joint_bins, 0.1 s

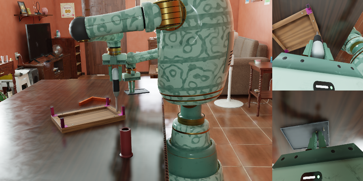R joints 35 45 -44 79 81 -95 95, 458 -375 15, -1 0 -100, 72 69 0, 8. L joints 87 25 -98 117 107 -98 51, 360 54 195, 1 -2 -100, -96 -30 0, 32. Torso joints 369. Base. Camera -227 1250 483, 36 -90 -26, -93 -37 -3

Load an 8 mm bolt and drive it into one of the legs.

128 128 128 128 128 128 128 1 128 128 128 128 128 128 128 52 128 128 128 128
